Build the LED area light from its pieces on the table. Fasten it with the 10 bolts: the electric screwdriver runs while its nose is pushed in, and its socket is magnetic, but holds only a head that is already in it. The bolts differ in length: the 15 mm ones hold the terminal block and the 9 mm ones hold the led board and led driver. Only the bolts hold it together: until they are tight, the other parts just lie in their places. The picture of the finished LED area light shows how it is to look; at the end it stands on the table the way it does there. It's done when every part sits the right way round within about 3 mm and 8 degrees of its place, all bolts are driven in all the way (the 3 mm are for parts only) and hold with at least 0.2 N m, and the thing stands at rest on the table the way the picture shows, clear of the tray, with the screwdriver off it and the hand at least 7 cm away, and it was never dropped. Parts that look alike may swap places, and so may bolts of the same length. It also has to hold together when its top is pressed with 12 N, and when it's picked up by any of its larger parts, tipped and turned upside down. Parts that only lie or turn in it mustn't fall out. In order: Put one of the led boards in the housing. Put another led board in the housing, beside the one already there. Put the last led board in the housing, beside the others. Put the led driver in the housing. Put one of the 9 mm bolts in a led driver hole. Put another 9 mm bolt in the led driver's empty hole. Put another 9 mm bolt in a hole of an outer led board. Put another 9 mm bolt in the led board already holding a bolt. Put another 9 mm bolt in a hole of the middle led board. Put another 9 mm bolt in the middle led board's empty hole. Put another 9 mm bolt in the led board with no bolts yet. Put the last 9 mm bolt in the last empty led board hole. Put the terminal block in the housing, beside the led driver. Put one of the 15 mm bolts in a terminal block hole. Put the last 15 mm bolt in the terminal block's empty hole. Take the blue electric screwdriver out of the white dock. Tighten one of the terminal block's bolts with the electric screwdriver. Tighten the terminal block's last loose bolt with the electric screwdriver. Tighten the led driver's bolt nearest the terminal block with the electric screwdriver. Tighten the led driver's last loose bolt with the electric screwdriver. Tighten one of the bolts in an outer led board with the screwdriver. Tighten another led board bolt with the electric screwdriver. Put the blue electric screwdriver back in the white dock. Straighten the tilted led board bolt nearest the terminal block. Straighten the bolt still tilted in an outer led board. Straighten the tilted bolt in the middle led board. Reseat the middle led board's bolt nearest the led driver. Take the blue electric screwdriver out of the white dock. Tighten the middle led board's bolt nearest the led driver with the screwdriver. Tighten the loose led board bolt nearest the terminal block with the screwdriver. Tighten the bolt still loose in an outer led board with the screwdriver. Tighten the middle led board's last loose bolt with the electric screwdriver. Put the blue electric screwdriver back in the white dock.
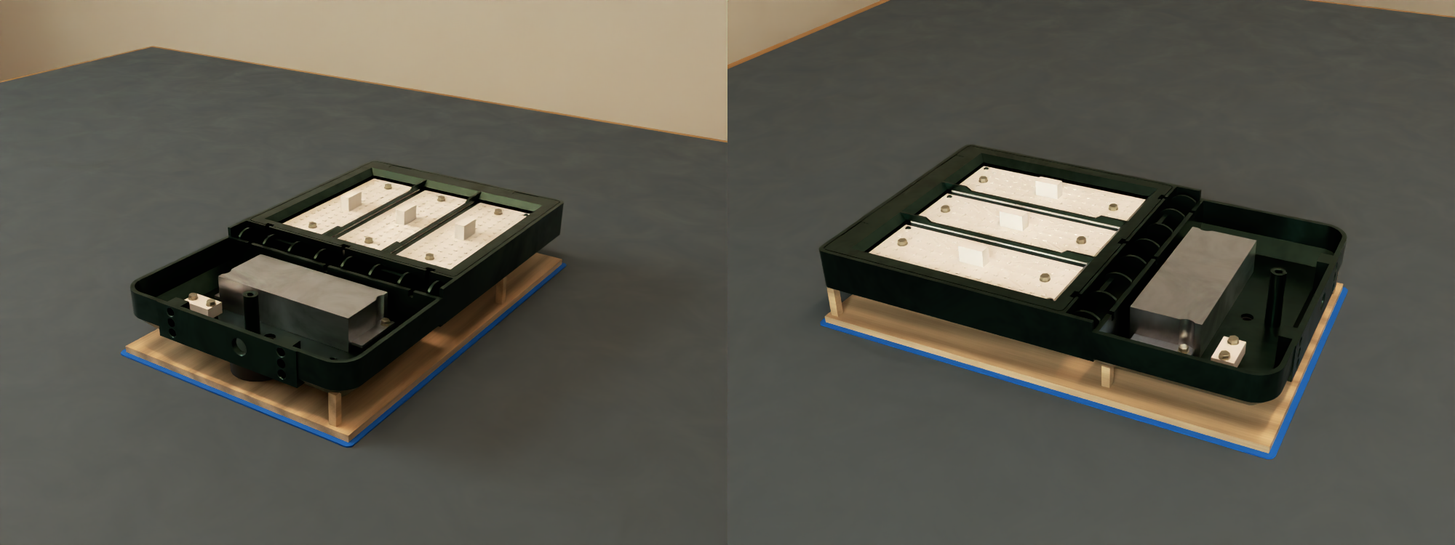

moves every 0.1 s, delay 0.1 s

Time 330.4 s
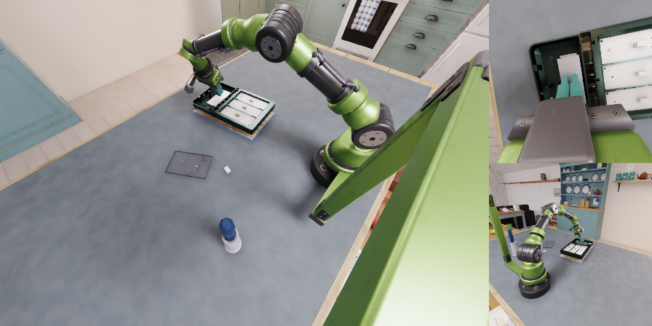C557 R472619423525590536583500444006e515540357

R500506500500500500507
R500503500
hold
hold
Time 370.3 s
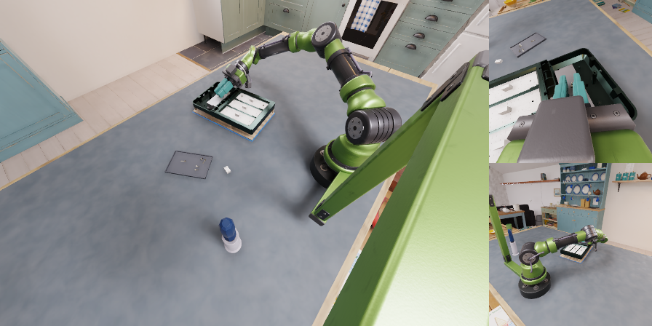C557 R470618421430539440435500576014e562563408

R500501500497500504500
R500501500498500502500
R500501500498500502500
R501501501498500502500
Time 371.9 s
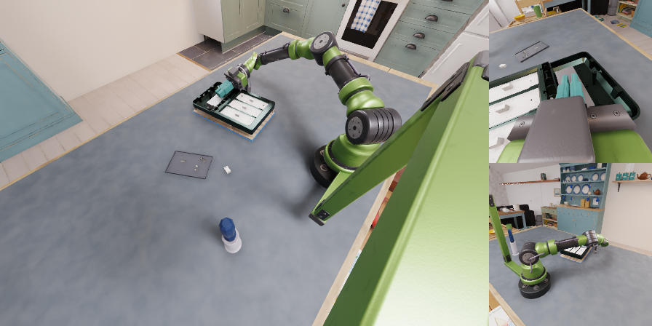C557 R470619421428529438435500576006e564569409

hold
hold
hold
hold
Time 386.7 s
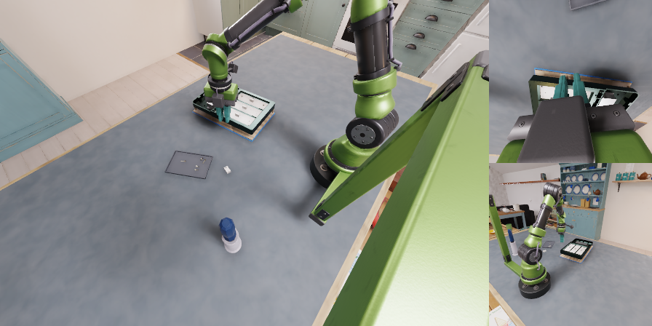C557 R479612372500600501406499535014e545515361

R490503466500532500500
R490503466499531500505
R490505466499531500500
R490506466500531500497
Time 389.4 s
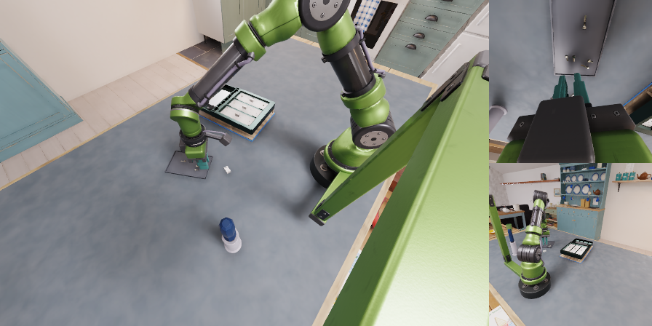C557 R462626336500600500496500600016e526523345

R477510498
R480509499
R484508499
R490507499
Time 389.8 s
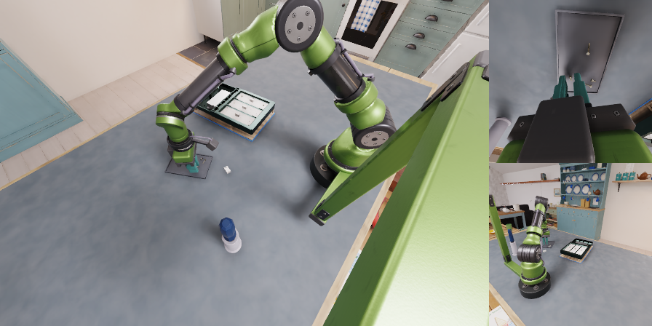C557 R453631335501600500496500600016e517532344

R496506500
R499504500
hold
R500502500500500500494
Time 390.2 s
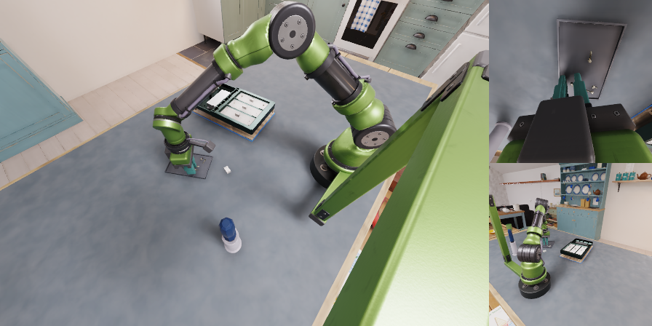C557 R451632335500600500496500600016e516533344

hold
R501502500499500500494
R501500500499500500495
R500500500500500500497
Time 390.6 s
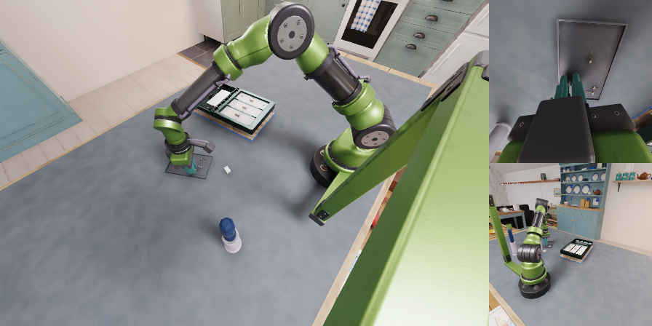C557 R452633335500600500496500600010e516533345

Re500500503
R500500500500500500497
R500500501500500500497
R500500500
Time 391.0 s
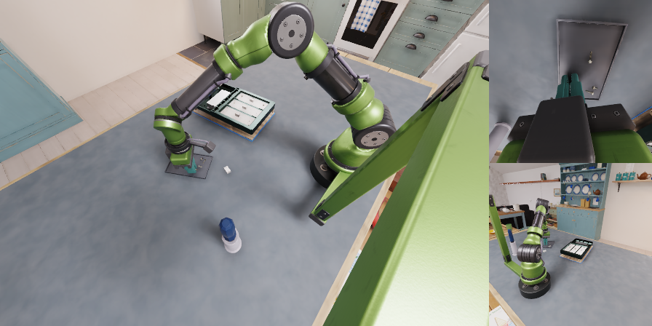C557 R452633335500600500496500600007e516533345

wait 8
R498500500
R495500500
R493500501
R492500502
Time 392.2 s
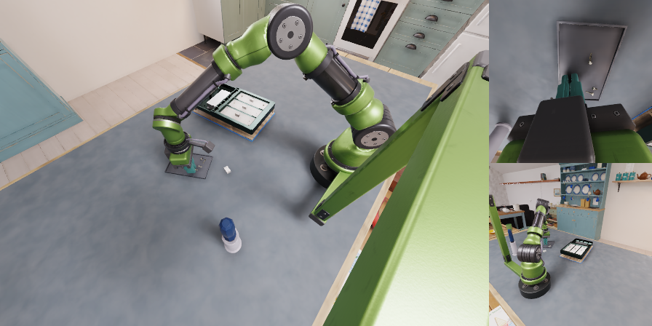C557 R450633335500600500496500600006e515535345

R492500502
R492501502
R492500502
R492500502
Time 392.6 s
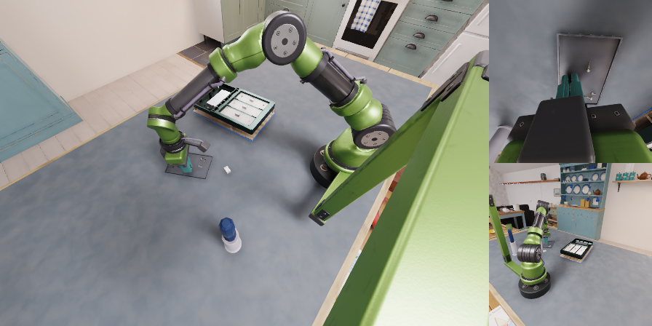C557 R447633336500600500496500600006e514536345

R492500501
R492500501
R494500501500500500510
hold
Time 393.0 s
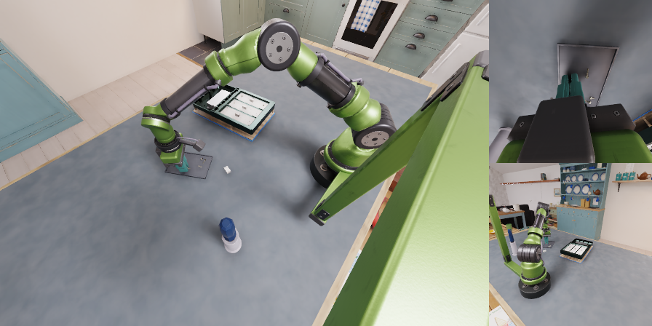C557 R444633337500600500496500600006e512539345

hold
hold
hold
hold
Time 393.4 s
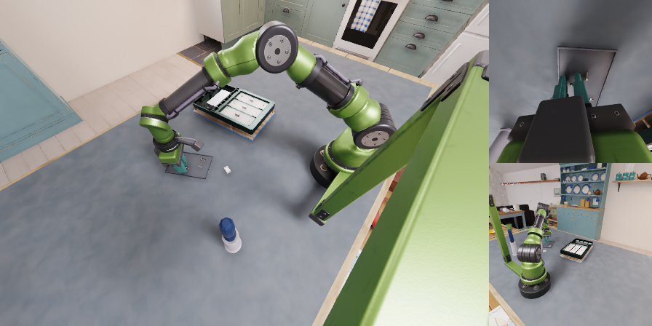C557 R443633337500600500496500600016e512540345

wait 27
R500496500500503500500
R500491501500508500500
R501489502500515499500
R501492503501524497500
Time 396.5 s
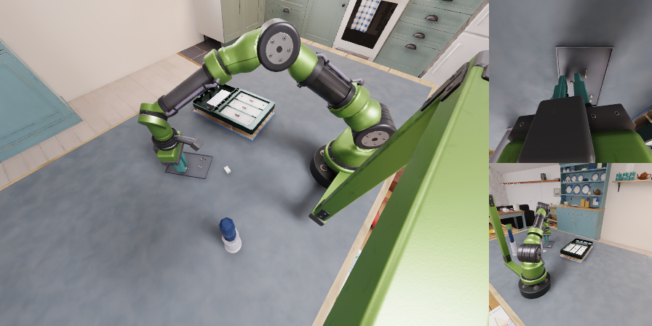C557 R443630337500600500504500600016e512539345

R501495502501529497500
R502498502501531497500
R503499503502531497500
R503498503502531497500
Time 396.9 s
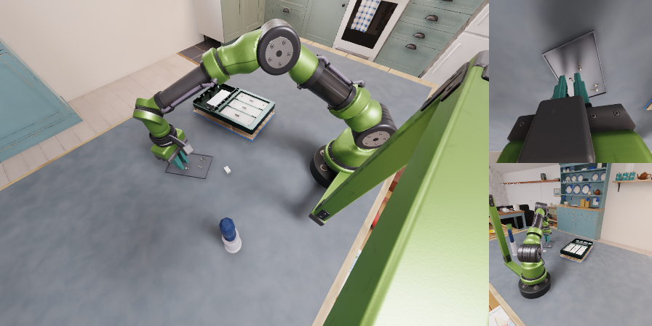C557 R444628338505600500545498589016e512539342

R503497503503531497500
R503498502503532497500
R503498501503532497500
R503497502503531497500
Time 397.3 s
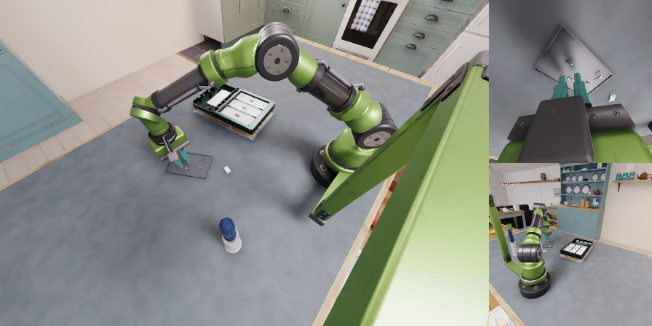C557 R445627339510600501581492558016e511539339

R504497502504531497500
R504497502504531497500
R504497501505531497500
R504497500505531497500
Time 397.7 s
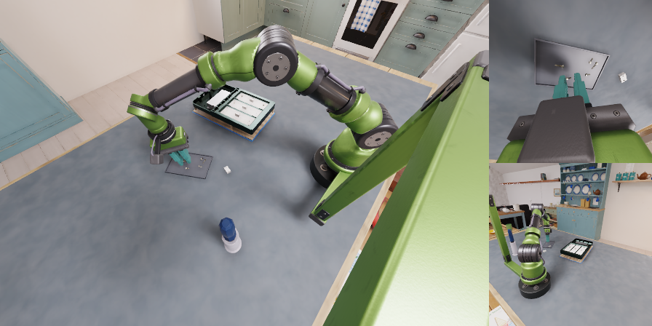C557 R447626340515599501598485510016e510540336

R504497500505531498500
R504497500506531498500
R504497499507531497500
R504497498507531497500
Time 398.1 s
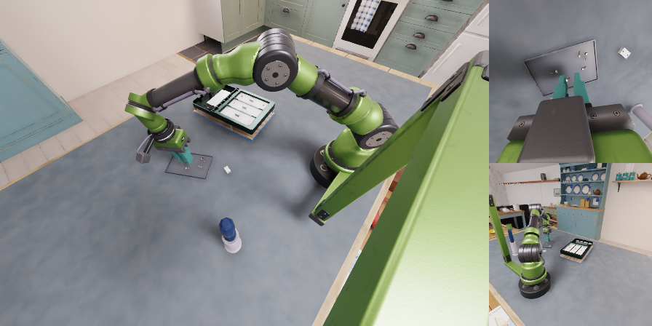C557 R449625340519598501593482469016e510540333

R503497499506530497500
R503497498507530497500
R502497498508531497500
R502497497508531498500
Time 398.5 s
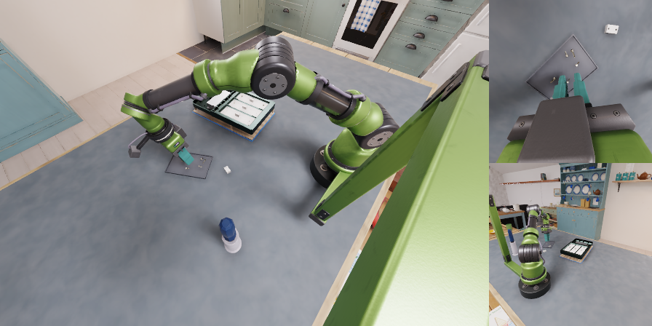C557 R450623339524597501569484429016e509542330

R502497498508530498500
R502497497508530497500
R502500497508529497500
R502505497509527498500
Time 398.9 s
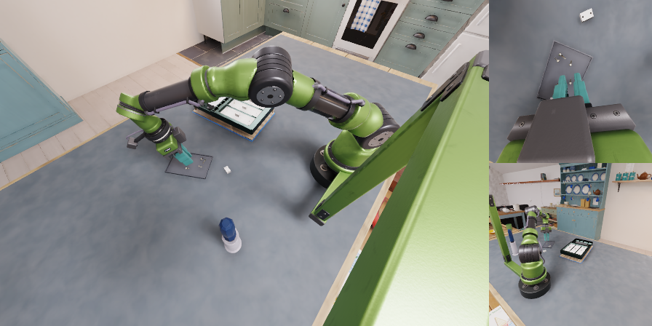C557 R451622338529596501529492405016e508544327

R502510498507521498500
R501514499504512499500
R500512500
R500506500500501500500
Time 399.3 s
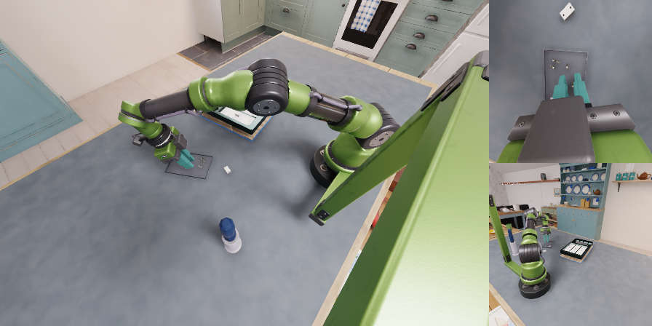C557 R451627337531595501504500400016e507548325

R500501500
hold
hold
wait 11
R498502500
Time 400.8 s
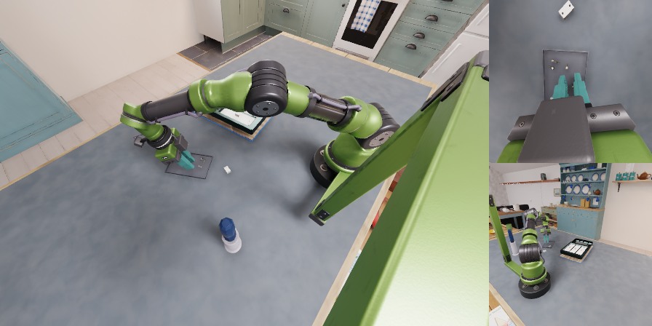C557 R451628337531595501504500400016e506549325

R494504500500499500500
R493506499
R496508499
R498508500
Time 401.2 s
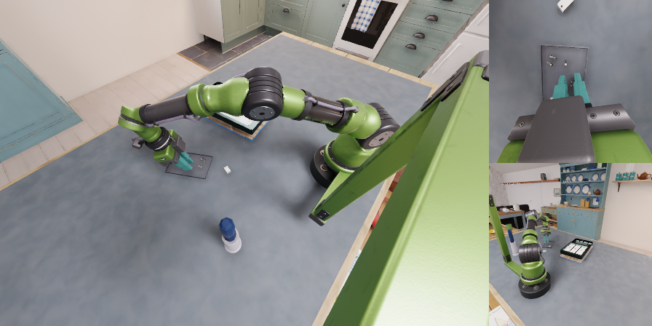C557 R449629337531595501505500400016e505552325

R499507500
R500505500
hold
hold
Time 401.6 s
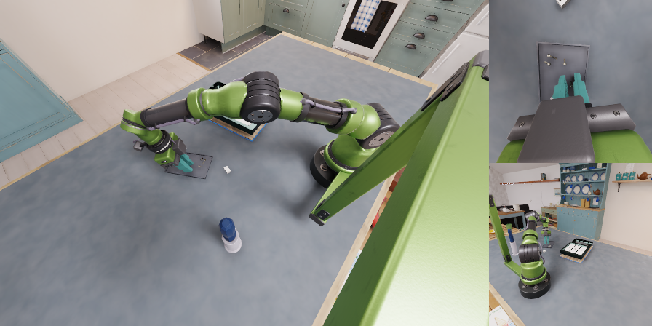C557 R449632337531595501505500400016e504553325

hold
R500500500500500500494
hold
R500500500500500500494
R500500500500500500494
R500500500500500500497
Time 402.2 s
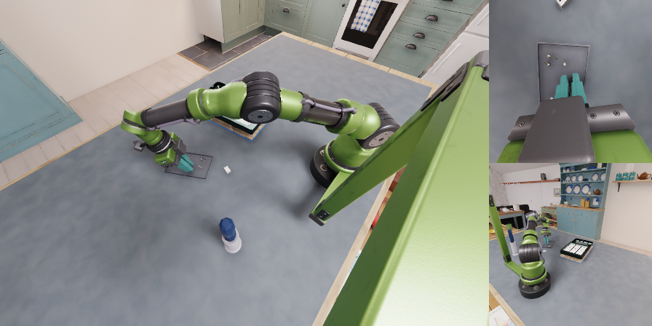C557 R449632337531595501505500400010e504553325

hold
R500500500500500500497
R500500500500500500497
hold
